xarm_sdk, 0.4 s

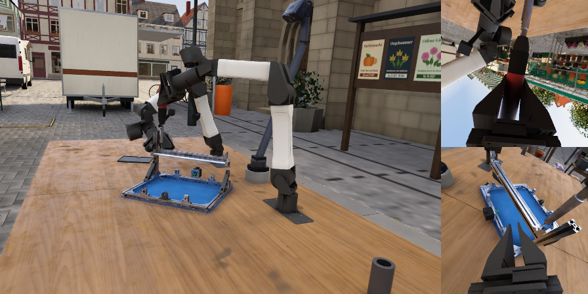R 331 -117 129, -18 87 -45, 79 40 46, 13. L 376 -87 298, 58 -71 -40, 78 63 0, 31. Camera 655 1112 408, -39 -90 -21, -92 39 5
right.set_servo_cartesian([331.4, -117.4, 129.4, 134.7, -49.8, 154.2])
right.set_gripper_position(152)
left.set_servo_cartesian([376.4, -86.7, 298.2, 179.8, 66.7, 128.8])
left.set_gripper_position(351)

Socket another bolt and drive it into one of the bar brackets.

right.set_servo_cartesian([331.3, -117.4, 129.4, 134.8, -49.9, 154.1])
left.set_servo_cartesian([376.5, -87.7, 295.7, 181.9, 66.3, 131.1])
left.set_gripper_position(238)
